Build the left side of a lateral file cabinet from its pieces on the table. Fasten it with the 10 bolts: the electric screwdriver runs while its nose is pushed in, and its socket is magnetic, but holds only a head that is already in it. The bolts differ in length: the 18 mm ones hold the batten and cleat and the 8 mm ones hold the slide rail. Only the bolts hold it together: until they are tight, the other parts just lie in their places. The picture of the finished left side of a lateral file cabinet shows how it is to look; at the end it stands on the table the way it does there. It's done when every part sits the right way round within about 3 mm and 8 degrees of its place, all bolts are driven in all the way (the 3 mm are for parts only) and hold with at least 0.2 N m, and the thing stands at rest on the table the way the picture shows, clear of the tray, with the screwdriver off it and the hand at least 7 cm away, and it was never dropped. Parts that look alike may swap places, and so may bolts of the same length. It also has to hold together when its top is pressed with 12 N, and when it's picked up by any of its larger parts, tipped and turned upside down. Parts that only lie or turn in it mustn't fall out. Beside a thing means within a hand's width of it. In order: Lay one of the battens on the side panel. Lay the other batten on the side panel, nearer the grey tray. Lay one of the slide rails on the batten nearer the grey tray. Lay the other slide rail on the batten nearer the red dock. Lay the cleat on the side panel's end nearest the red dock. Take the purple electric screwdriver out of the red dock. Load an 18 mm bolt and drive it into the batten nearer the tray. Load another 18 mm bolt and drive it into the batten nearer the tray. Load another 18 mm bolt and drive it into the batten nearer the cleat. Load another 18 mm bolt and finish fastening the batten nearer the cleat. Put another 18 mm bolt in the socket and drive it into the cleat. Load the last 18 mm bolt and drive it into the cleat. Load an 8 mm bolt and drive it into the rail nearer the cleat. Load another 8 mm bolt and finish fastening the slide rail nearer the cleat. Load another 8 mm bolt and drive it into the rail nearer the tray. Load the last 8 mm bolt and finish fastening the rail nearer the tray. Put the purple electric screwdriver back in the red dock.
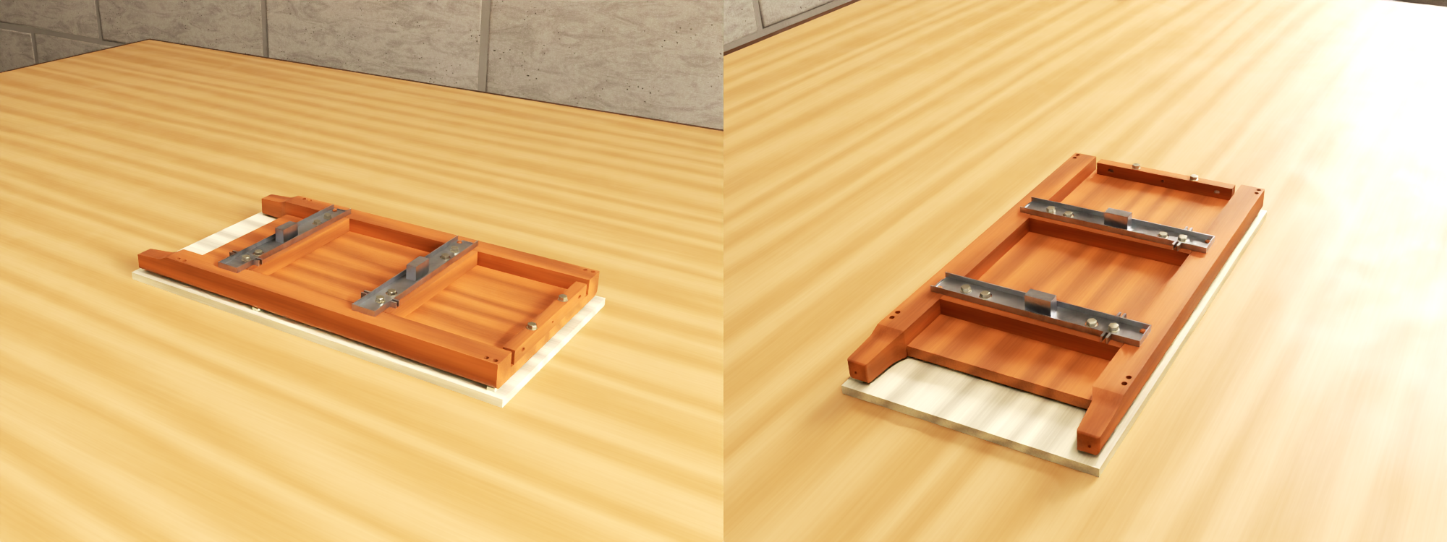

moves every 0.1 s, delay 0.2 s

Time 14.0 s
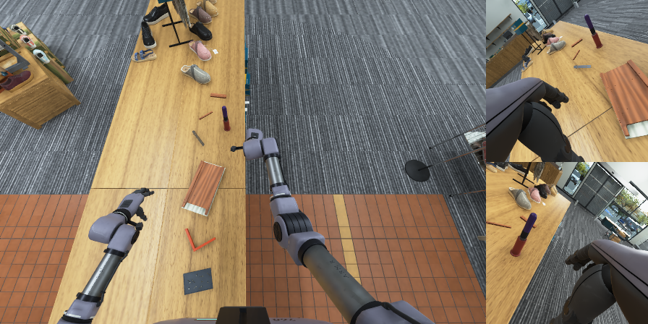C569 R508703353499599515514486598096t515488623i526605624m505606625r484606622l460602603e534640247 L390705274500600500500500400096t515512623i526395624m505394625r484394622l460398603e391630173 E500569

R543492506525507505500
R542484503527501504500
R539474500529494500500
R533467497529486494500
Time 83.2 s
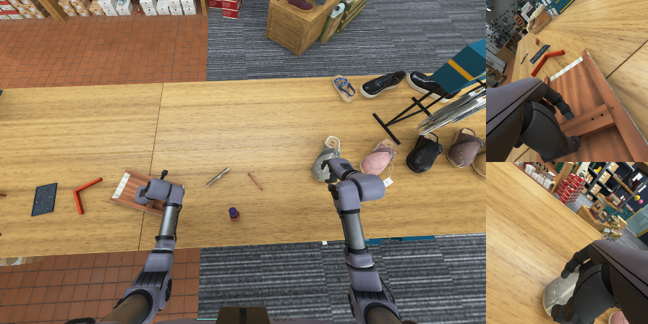C569 R586675306499600500500500600026t515518624i523575626m505544574r489540566l473538559e584644202 L392709290499600497600501493012t515473624i522435625m505455563r488457555l472460551e432649210 E500569

L499502499502500500500
L500503500i499511497
L500503499t502488497
L500503499
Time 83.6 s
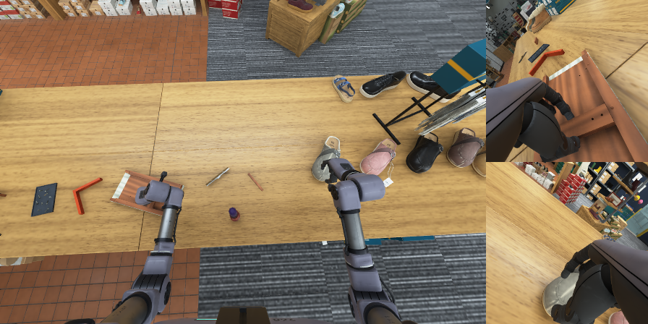C569 R586676306499600500500500600026t515518624i523575626m505544574r489540566l473538559e584644202 L392710290499600500600501493013t515473624i522435625m505455563r488457555l472460551e432649208 E500569

L500503499
L500503499
L500503499
hold
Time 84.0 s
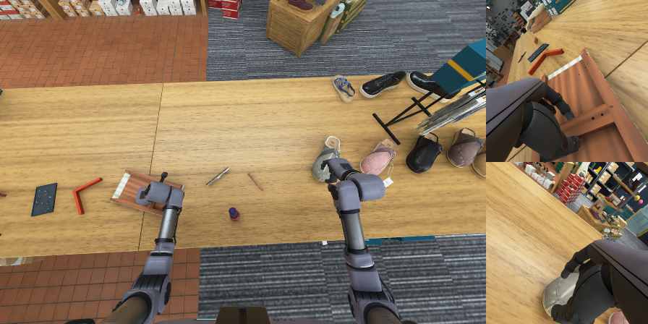C569 R586676306499600500500500600026t515518624i523575626m505544574r489540566l473538559e584644202 L392711290499600500600501493012t515473624i522435625m505455563r488457555l472460551e432649208 E500569

Lt501491498i499509497
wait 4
Lt501493498i500507498
Lt500497499i500503499
Lt500501500i500499500
hold
Lt500501500i500499500
Lt500501500i500499500
Lt500503500i500497500
Lt500508500i501492500m500501503r500501502l500501502
Lt500512501i501488501m500501506r500503506l500501504
Lt500512501i501487501m500500507r500503506l500501504
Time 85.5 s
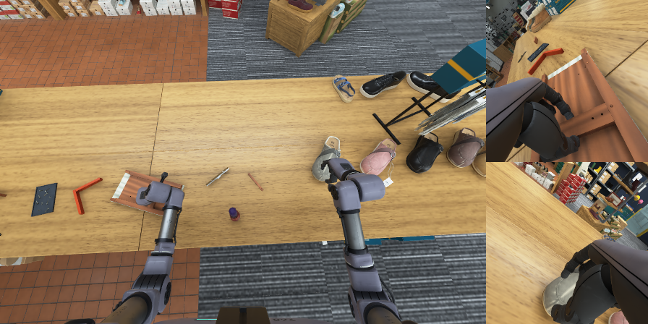C569 R586676306499600500500500600026t515518624i523575626m505544574r489540566l473538559e584644202 L392711290499600500600501493012t515472624i522436625m505455563r488457555l472460551e432649208 E500569

Lt500510501i501490501m500500506r500502507l500501505
Lt500507500i501493500m500500505l500501504
Li500501500m500500504r500500504l500501504
Lt500497500i500503500
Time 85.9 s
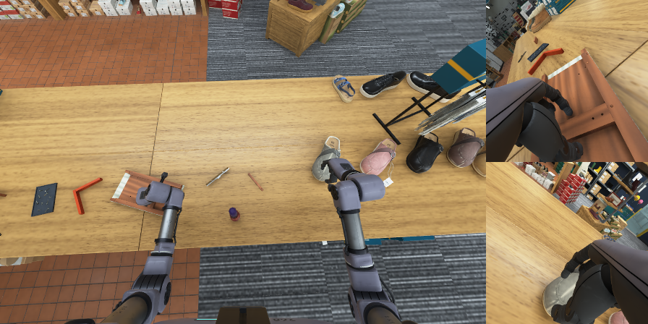C569 R586676306499600500500500600026t515518624i523575626m505544574r489540566l473538559e584644202 L391711290499600500600501493028t515482624i523422625m505456570r489460562l473461555e432649208 E500569

Lt500490499i499508499m500500499r500500499l500500499
Lt500485498i499511498m500500497r500500497l500500497
Lt501486498i499510498
L500501500t501494500i500505500m500500497r500500497l500500498
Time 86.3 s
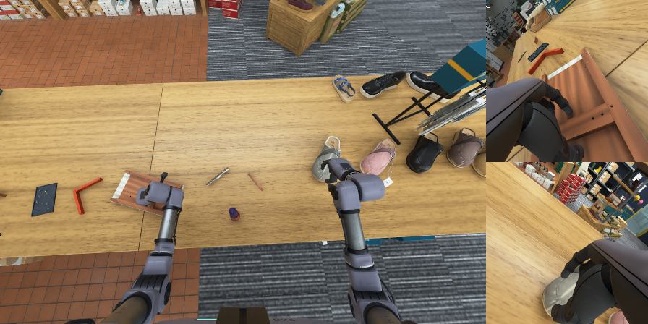C569 R586676305499600500500500600026t515518624i523575626m505544574r489540566l473538559e584644202 L392711290499600500600501493028t515483624i523424625m505456573r489460566l473462559e432649208 E500569

Lt500497501i500501501m500500497r500500497l500500498
Lt500504502i501494502m500500497l500500498
Lt500504501m500500499r500499499l500499499
Lm500500502r500500502l500500502
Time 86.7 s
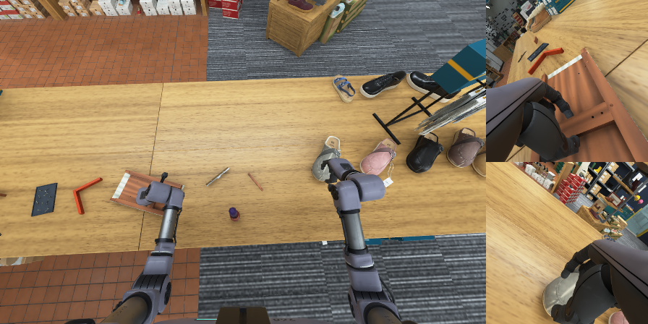C569 R586676305499600500500500600026t515518624i523575626m505544574r489540566l473538559e584644202 L392711290499600500600501493013t515472623i522432624m505456569r489460561l473462556e432649208 E500569

Lt500507500m500500504r500500503l500500503
Lr500500503
Lm500500503r500500503l500500502
Lt500503500
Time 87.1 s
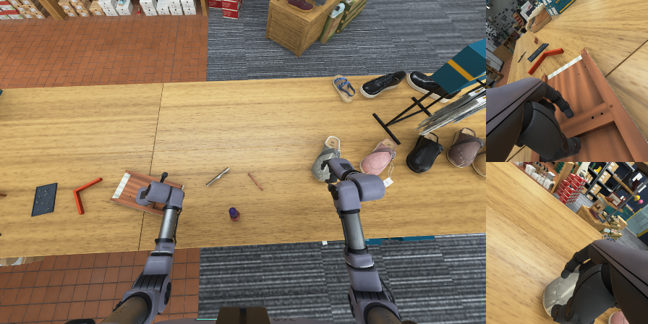C569 R586676305499600500500500600026t515518624i523575626m505544574r489540566l473538559e584644202 L392711290499600500600501493018t515476624i523429625m505456570r489460562l473462556e432649208 E500569

hold
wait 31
L497496500500502500500
L491487502500505500500
L483481504500512500500t500501500m500500501r500500501l500500501
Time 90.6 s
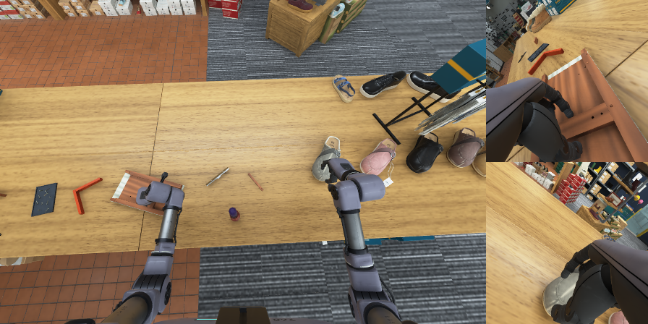C569 R586676305499600500500500600026t515518624i523575626m505544574r489540566l473538559e584644202 L392711290499600500600501493023t515480624i523429625m505456573r489460565l473462558e432649208 E500569

L477482505500520499500i500499500
L473486505499525499500m500500501
L471487506500527500500
L471489507500527500500
